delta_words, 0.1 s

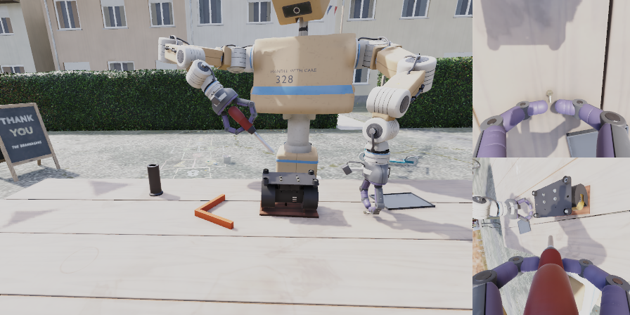R 38 136 801, 67 71 -20, -69 70 18, 23, tips 0 -21 130, 0 19 130. L 375 356 644, 1 100 0, 9 0 100, 8, tips 0 13 130, 0 -12 131. Base. Camera 366, -1 28 96, 100 2 0

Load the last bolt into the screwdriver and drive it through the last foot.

R up 1 close 15t500514493i500477485 L right 1 up 10 tipaway 0 open 1t500500500i500500500
